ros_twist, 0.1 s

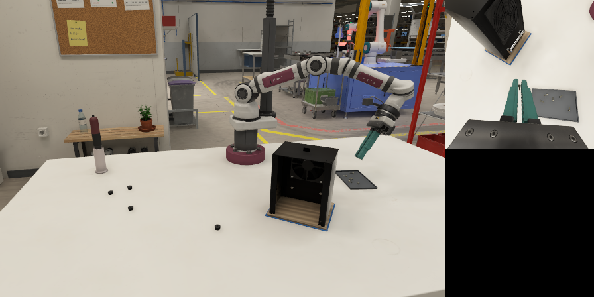R 390 276 139, 9 -55 -83, -96 16 -22, 6. Camera 1206 -345 497, -92 19 -34, 20 98 -1

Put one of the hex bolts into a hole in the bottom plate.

twist: {linear: {x: 0.047, y: -0.093, z: 0.127}, angular: {x: -0.92, y: -0.10, z: 0.48}}
gripper: {position: 0.000}
